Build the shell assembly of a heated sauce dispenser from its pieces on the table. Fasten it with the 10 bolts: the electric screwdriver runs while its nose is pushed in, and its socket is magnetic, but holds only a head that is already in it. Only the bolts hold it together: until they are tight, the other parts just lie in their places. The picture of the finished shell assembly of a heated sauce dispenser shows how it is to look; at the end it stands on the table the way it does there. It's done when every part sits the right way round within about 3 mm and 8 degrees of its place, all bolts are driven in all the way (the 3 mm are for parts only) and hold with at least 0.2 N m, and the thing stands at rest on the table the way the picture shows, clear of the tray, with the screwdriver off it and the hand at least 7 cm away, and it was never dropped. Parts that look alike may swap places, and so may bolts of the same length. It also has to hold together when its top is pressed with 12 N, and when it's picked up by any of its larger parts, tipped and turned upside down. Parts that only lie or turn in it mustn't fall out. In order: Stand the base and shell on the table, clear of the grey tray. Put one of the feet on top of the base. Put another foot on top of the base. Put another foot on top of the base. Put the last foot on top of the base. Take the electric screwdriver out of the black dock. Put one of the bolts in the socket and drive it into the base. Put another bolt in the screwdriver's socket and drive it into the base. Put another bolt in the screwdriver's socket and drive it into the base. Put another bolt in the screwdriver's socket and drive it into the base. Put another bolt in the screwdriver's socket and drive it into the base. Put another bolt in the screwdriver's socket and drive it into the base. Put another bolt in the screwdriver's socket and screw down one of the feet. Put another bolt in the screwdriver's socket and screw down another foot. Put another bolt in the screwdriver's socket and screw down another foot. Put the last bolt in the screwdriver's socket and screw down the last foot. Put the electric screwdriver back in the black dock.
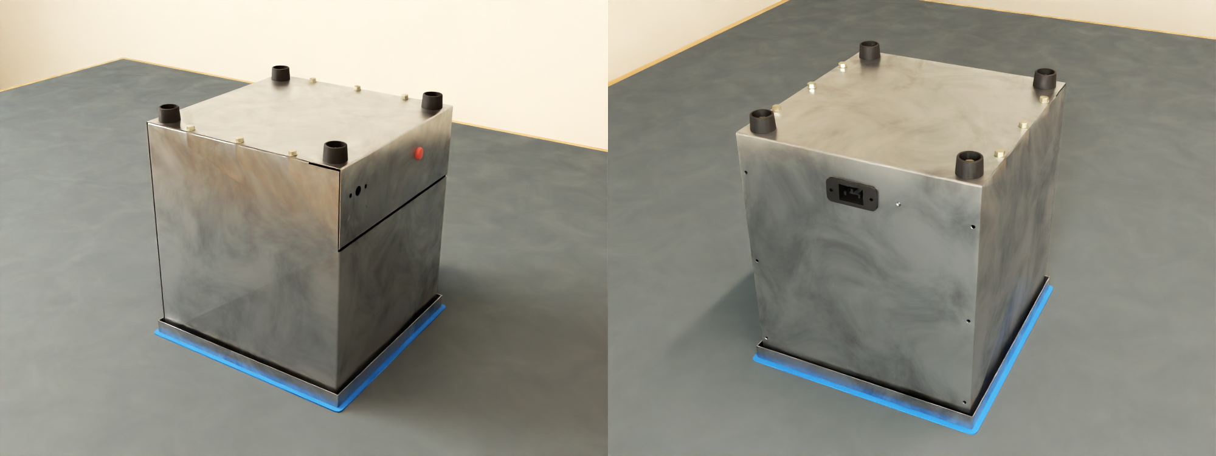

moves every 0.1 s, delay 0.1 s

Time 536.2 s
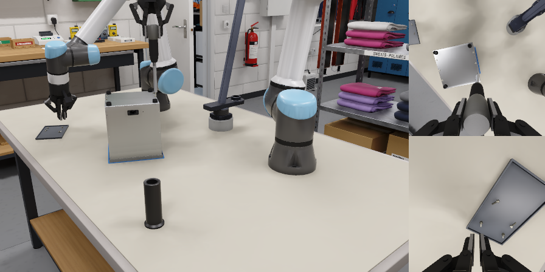C521 R355620619485596524421504438008 L461532550499600498600501503034

R497503500
L500499500
hold
hold
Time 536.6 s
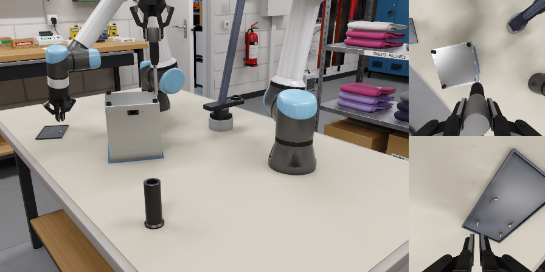C521 R354622619481594528422503438008 L461534550500600498600500503034

hold
hold
hold
hold
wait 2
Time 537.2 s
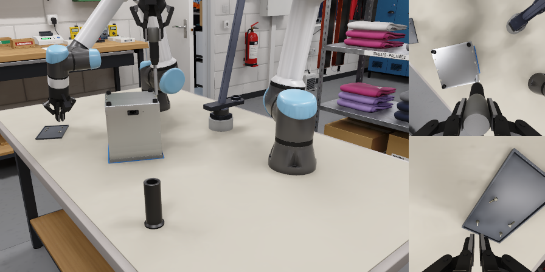C521 R354622619481594528422503438008 L461534550500600498600500503034

hold
hold
hold
hold
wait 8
